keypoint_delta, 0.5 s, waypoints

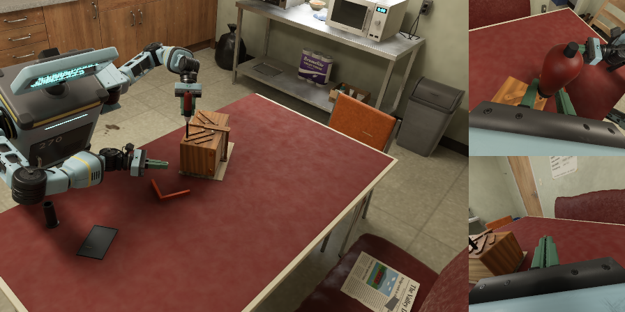R -185 965 1231, 99 10 8, 8 0 -100, 2. L -121 863 1467, 5 68 -73, -100 0 -8, 33. Base. Camera 1174, 5 59 81, 100 -8 0

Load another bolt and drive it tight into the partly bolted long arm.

R500499500500501496499501505 L500505499510502503490502501 B500500500
